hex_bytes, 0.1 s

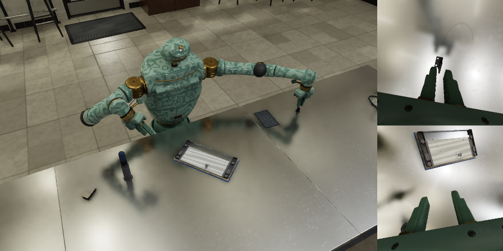R -219 938 957, 55 84 -2, 74 -50 -46, 40. L 684 1132 1389, 0 100 0, 91 0 42, 14. Base. Camera 1192, -2 68 73, 100 2 0

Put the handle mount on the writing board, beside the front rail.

800800800800800800A227FE80085080080381CE02800800800
